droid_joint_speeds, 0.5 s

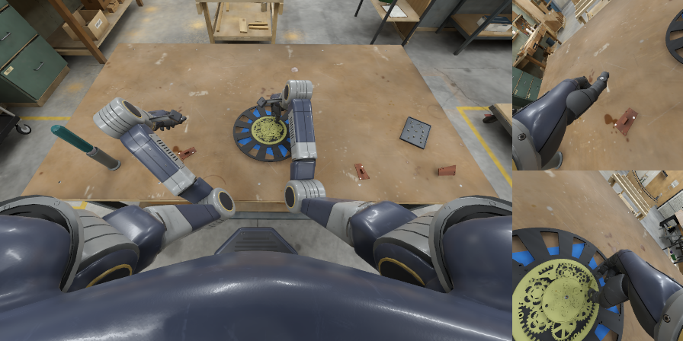R joints -23 40 19 71 -7 -73 -10, 627 -81 796, -1 -1 -100, 97 24 -1, 13, tips 15 27 124, 16 67 125, 6 44 74, -10 40 66, -21 39 59. L joints -29 34 58 114 -15 -96 -29, 474 300 861, 0 0 -100, -98 -17 0, 0, tips 70 -88 84, 22 -81 105, 5 -78 110, -14 -72 104, -29 -61 88. Torso joints 511. Base. Head 0 64. Camera 96 0 1351, 44 0 -90, 0 -100 0

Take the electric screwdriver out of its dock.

[0.00, 0.03, -0.01, 0.03, 0.00, -0.06, 0.00, 0.86, 0.000, 0.000, 0.000, 0.000, 0.000, 0.000, 0.000, 0.000, 0.000, 0.000, 0.000, 0.000, 0.000, 0.000, 0.000, 0.00, 0.00, 0.00, 0.00, 0.00, 0.00, 0.00, 1.00, -0.003, -0.004, -0.001, 0.000, 0.000, 0.000, 0.000, -0.007, 0.001, 0.000, -0.010, 0.003, -0.005, -0.007, 0.003, 0.000, 0.000, 0.000, 0.000, 0.00, 0.00]
